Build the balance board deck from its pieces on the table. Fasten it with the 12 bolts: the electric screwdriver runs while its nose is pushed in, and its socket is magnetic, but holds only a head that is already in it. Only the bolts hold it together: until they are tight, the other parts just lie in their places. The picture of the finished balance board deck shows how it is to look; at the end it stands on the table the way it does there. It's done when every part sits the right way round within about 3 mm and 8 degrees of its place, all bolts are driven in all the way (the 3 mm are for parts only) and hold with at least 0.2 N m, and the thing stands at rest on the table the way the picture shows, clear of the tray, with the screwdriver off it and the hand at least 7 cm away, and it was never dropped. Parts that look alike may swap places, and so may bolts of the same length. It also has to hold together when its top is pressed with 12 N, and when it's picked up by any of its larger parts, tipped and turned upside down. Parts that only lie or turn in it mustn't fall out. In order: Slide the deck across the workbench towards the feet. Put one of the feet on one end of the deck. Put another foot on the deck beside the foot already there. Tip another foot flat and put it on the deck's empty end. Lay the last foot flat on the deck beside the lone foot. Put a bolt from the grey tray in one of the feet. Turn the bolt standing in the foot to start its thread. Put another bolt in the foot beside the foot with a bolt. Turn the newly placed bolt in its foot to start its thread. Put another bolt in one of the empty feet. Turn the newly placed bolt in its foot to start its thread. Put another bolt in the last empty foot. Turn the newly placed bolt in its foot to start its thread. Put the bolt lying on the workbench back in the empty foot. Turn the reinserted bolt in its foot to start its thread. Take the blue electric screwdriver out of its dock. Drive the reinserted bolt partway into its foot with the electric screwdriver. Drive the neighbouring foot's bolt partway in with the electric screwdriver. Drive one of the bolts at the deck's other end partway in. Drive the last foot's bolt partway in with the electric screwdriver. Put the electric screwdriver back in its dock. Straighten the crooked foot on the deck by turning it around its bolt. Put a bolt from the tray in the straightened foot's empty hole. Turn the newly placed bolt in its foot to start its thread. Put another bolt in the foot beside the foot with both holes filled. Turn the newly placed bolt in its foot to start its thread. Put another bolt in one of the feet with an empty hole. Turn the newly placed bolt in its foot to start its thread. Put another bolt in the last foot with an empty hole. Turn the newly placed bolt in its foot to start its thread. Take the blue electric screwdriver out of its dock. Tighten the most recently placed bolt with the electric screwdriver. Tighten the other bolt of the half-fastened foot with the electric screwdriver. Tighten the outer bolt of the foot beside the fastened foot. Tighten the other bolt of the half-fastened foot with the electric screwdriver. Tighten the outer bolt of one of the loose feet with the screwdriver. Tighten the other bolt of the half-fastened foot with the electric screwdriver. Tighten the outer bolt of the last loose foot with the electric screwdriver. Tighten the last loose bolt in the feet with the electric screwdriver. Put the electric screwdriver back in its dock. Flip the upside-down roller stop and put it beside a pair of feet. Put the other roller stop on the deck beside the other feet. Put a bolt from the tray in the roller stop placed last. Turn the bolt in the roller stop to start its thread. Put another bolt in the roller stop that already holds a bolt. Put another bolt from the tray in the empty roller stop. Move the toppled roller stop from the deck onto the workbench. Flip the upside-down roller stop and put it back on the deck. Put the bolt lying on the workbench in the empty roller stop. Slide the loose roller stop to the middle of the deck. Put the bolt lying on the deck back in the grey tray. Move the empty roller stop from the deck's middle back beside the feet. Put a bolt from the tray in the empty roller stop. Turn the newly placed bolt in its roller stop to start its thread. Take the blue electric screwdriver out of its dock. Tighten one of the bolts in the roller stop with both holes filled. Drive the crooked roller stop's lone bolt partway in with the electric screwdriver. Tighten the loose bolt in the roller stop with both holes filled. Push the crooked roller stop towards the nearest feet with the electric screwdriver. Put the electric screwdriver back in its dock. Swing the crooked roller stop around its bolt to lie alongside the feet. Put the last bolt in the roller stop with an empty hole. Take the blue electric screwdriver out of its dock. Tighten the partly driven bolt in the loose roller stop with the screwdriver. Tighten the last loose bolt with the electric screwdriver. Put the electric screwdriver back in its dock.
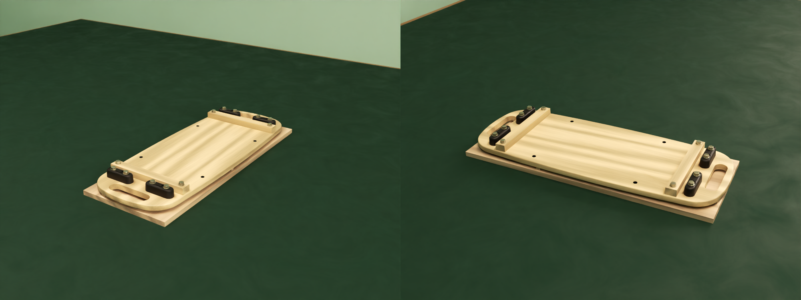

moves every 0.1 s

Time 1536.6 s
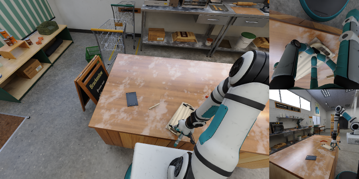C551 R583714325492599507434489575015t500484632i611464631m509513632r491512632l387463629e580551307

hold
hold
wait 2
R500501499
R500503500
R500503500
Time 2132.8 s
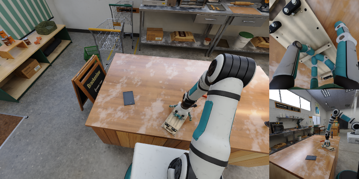C551 R589718358500600500434500425007t500488632i589471645m506510632r494510633l405469643e575562320

R500501499t500504497r502496497
hold
hold
Ri501500500l496499497
Rt500501498i507498497m500499498r500498498l493498495
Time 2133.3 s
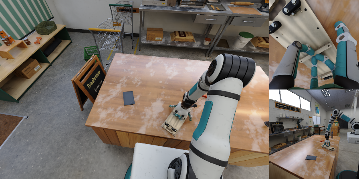C551 R589718359500600500434500425007t500488632i589471645m506510632r494510632l405469643e575562320

Rt500496500i513496492m503503500r496503500l487496491
Rt500493500i519494487m505506500r494506500l481494485
Rt500492501i517494488m505506501l484495487
Rt500495501i512496491l491497492
Ri506498494
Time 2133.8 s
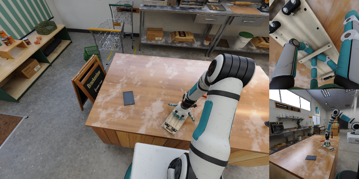C551 R589719358500600500434500425022t500480632i610464632m511516632r489515632l389464631e575562320

Rl497499497
R500497499t500499500m502501500r499502500
R500490499t500498500i504499496m502502500
R501482499i504499496r499502500
R502479501500502500500
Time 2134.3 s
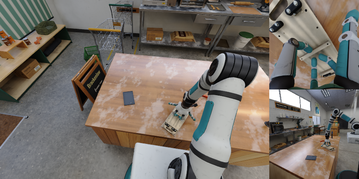C551 R589715358500600500434500425027t500478633i610464632m513517632r488517632l388464630e574559318

R504480504500505500500
R510486510500514500500
R517491516500524500500
R520494520500529500500
R520495520500530500500
